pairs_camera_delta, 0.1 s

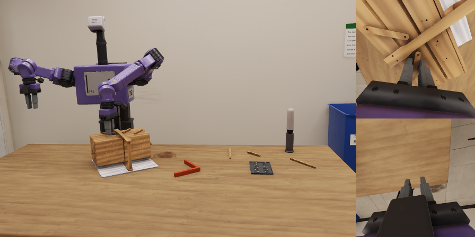R -786 -66 1765, 4 98 21, -99 1 14, 24. L -345 67 1658, 4 98 21, -35 21 -91, 18. Base. Camera 1324, -4 -98 -21

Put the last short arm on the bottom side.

R: position x=+0 y=-2 z=-1 rotation rx=+0.1 ry=+0.0 rz=+0.0 | L: position x=-1 y=-22 z=-5 rotation rx=+0.0 ry=+0.0 rz=-0.1 | base forward=+0 left=+0 turn_left=+0.0
